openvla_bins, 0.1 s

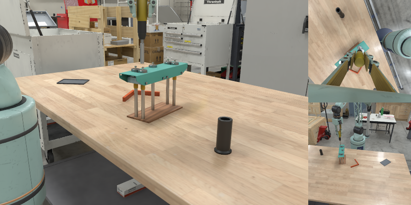R -39 -295 939, 0 95 30, -100 2 -9, 34. Base. Camera 371, 0 -96 -30

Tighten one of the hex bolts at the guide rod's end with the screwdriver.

128 128 128 128 128 128 0 128 128 128
